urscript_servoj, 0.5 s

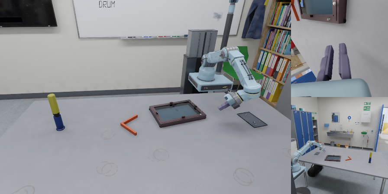R joints 9 61 8 59 -85 93 -28, 702 -202 848, -15 -73 -66, -36 67 -65, 12. Torso joints 429. Base. Camera 1537 -765 1414, -87 11 -48, 12 99 0
servoj([0.1487, 1.0704, 0.1343, 1.0235, -1.4771, 1.6273, -0.4829])
rq_move(213)
set_torso([0.429])
set_base([0.000, 0.000, 0.0000])

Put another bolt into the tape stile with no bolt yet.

servoj([0.1168, 1.0977, 0.1813, 0.9032, -1.3556, 1.6945, 0.0218])
set_base([0.000, 0.000, -0.0001])
